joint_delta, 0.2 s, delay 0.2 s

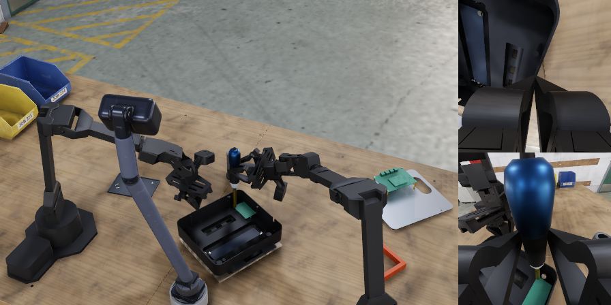R joints 46 18 98 88 46 72, 338 22 195, -8 94 -33, 100 8 -1, 29. L joints 64 7 108 -2 51 51, 249 100 93, 13 -21 -97, 25 95 -17, 0. Camera -810 -521 1282, 70 34 -63, 42 -91 -2

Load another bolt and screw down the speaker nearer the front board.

R502485483471504537495
